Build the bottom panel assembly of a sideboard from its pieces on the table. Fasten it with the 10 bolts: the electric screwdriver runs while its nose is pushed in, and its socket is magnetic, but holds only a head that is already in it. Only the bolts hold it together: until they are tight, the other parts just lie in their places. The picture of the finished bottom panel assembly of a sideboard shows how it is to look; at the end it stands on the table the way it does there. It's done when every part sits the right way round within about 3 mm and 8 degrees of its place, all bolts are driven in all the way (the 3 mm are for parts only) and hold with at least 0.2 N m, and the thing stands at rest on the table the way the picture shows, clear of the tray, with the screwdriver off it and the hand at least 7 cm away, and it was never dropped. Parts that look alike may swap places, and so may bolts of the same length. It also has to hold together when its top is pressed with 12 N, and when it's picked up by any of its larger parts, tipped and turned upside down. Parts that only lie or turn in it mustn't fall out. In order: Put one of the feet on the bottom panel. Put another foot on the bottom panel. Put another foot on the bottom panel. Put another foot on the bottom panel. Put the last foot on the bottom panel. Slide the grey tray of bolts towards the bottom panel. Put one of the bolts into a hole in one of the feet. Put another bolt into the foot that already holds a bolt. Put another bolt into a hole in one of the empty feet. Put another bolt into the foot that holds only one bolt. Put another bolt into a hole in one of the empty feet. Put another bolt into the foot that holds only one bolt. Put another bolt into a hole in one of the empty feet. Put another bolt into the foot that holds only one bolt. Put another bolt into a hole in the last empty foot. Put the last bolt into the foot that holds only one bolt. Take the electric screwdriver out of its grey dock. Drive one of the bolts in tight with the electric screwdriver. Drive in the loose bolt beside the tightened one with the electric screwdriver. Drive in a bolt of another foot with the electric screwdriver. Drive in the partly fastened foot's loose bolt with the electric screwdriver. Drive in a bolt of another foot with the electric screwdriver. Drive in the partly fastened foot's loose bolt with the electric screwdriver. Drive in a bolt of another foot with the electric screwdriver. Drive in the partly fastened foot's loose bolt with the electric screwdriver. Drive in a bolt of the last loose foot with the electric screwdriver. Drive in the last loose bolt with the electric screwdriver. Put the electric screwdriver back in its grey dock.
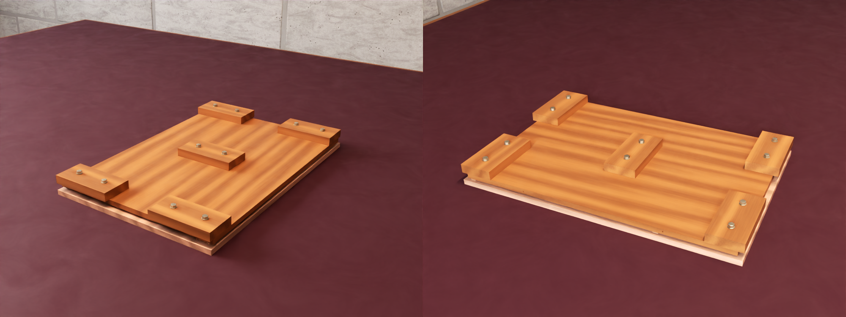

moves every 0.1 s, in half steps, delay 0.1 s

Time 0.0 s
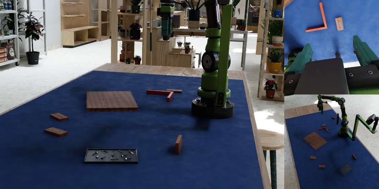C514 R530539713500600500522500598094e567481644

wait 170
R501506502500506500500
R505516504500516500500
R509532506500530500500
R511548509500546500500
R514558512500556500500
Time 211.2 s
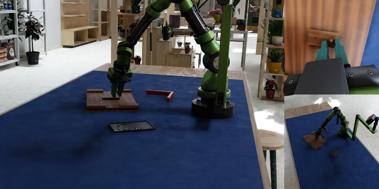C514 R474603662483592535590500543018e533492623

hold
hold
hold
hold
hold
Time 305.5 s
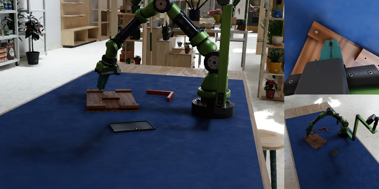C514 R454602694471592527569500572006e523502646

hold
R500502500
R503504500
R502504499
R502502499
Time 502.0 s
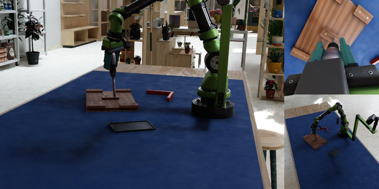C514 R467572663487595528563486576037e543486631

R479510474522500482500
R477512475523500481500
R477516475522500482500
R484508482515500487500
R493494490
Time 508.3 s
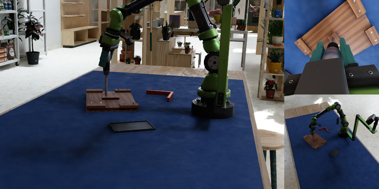C514 R460571665473596508530501595037e544486638

hold
hold
hold
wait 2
R500508500
R500510500
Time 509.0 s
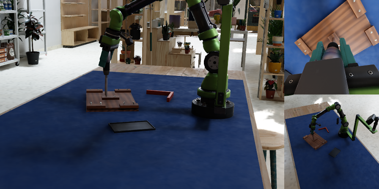C514 R460571665473596508530501595037e544486638

R502510499
R502510499
R500510500
R500512500
hold
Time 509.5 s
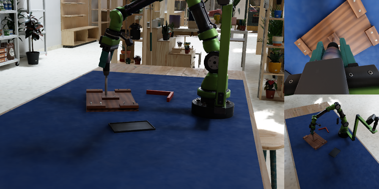C514 R460571665473596508530501595037e544486638

hold
hold
R502512499
hold
R500512500
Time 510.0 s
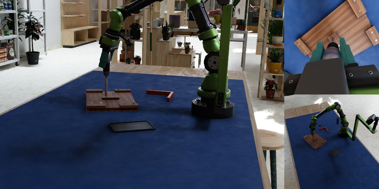C514 R460572665473596508530501595037e544486638

hold
hold
R502512499
hold
hold
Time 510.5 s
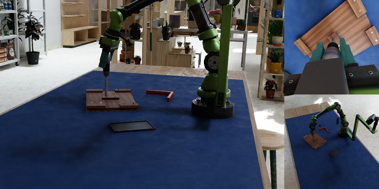C514 R460572665473596508530501595037e544486638

R500512500
hold
hold
R502514499
hold
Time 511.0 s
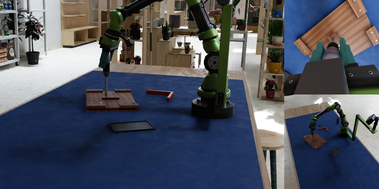C514 R460572665473596508530501595037e544486638

R502512499
hold
hold
R500512500
hold
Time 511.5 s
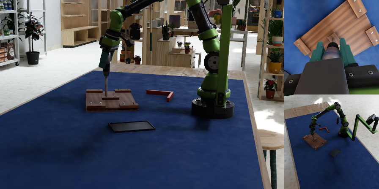C514 R460572665473596508530501595037e544486638

hold
hold
R502512499
hold
hold
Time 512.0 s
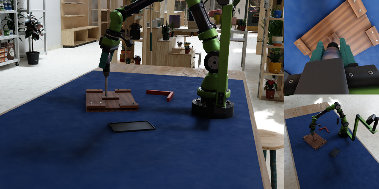C514 R460572665473596508530501595037e544486638

hold
R500512500
hold
R502512499
R502512499
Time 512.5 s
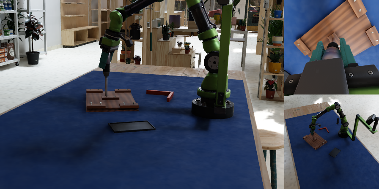C514 R460572665473596508530501595037e544486638

hold
hold
hold
hold
R500512500
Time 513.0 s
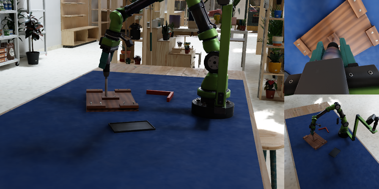C514 R460572665473596508530501595037e544486638

hold
R502512499
hold
hold
hold
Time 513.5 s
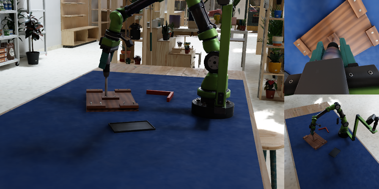C514 R460573665473596508530501595037e544486638

R500512500
hold
R502512499
hold
hold
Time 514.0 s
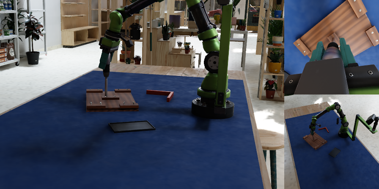C514 R460573665473596508530501595037e544486638

hold
R500512500
hold
R502512499
hold
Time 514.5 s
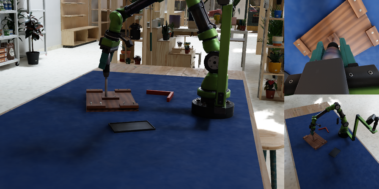C514 R460573665473596508530501595037e544486638

hold
hold
R500512500
hold
R502512499
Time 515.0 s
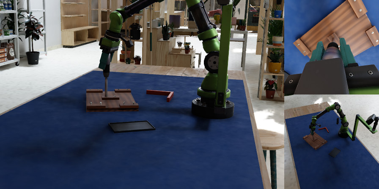C514 R460573665473596508530501595037e543487638

hold
hold
hold
hold
hold
hold
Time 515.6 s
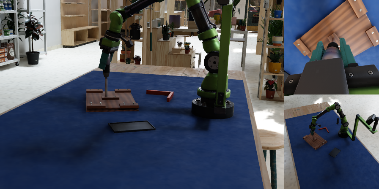C514 R460573665473596508530501595037e544486638

hold
hold
hold
hold
hold
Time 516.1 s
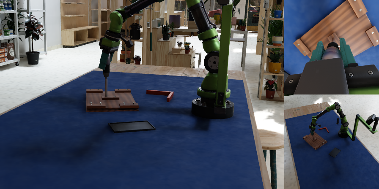C514 R460573665472596508530501595037e544486638

hold
hold
R502506499
R503498500
R505498511490500503500
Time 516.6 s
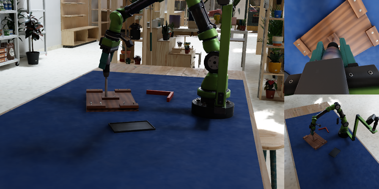C514 R460572665472596508530501595037e544486638

R510504525477500506500
R515506531471500508500
R515508531471500508500
R514510530471500508500
R512512531470500507500
